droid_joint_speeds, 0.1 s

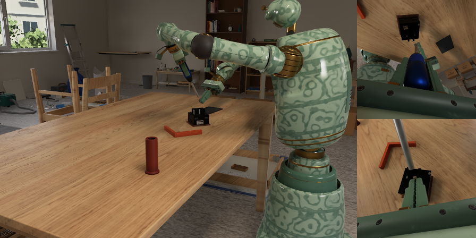R joints 103 31 -104 114 -135 37 27, 516 43 112, 32 69 -64, 91 -42 0, 2. L joints 117 36 -90 76 -86 109 38, 559 141 263, -21 -48 -85, 53 -79 31, 34. Torso joints 210. Base. Camera -71 1533 427, 42 -87 -25, -90 -43 0

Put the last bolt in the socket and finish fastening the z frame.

[0.09, -0.08, 0.05, -0.04, 0.12, 0.06, -0.03, 0.97, 0.00, 0.00, 0.00, 0.00, 0.00, 0.00, 0.00, 1.00, 0.000, 0.000, 0.000, 0.00]
